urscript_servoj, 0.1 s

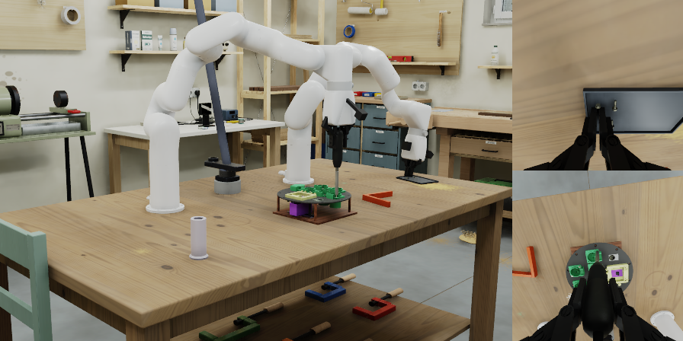R joints 67 21 -40 91 14 72 32, 529 -19 250, 1 -1 -100, -12 -99 1, 31. L joints -33 30 -27 114 20 53 2, 323 732 30, -5 -20 -98, 96 -27 0, 4. Camera 1681 -1496 498, -70 69 -18, 70 72 0
servoj([1.1747, 0.3714, -0.7062, 1.5935, 0.2370, 1.2636, 0.5566]) # right
rq_move(166) # right
servoj([-0.5845, 0.5194, -0.4660, 1.9862, 0.3572, 0.9224, 0.0278]) # left
rq_move(243) # left

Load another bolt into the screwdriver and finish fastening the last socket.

servoj([1.1751, 0.3701, -0.7060, 1.5969, 0.2372, 1.2596, 0.5570]) # right
rq_move(255) # right
servoj([-0.5847, 0.5212, -0.4648, 1.9859, 0.3585, 0.9212, 0.0268]) # left
rq_move(255) # left
